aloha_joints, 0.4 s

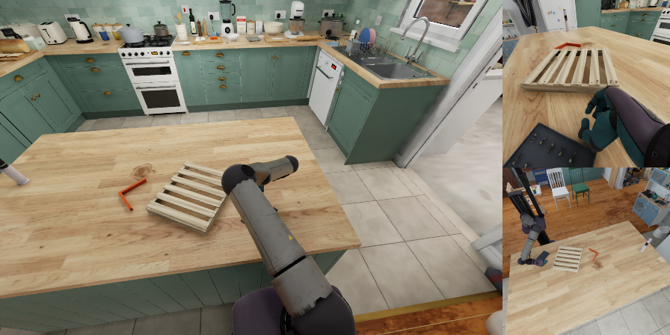R joints -22 80 -58 77 -75 -101 92, 562 82 34, -47 41 -78, 66 75 0, 2, tips 17 35 107, 18 59 108, 7 44 74, -10 40 66, -22 39 59. Torso joints 640. Base. Camera 24 144 768, 70 -9 -71, -13 -99 0
[-0.383, 1.401, -1.009, 1.338, -1.305, -1.765, 1.609, 0.02, 0.017, 0.035, 0.107, 0.018, 0.059, 0.108, 0.007, 0.044, 0.074, -0.010, 0.040, 0.066, -0.022, 0.039, 0.059, 0.640, 0.000, 0.000, 0.000]

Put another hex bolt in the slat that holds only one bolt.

[-0.325, 1.365, -0.902, 1.157, -1.697, -1.798, 1.254, 0.02, 0.017, 0.035, 0.107, 0.018, 0.059, 0.108, 0.007, 0.044, 0.074, -0.010, 0.040, 0.066, -0.022, 0.039, 0.059, 0.640, 0.000, 0.000, 0.000]
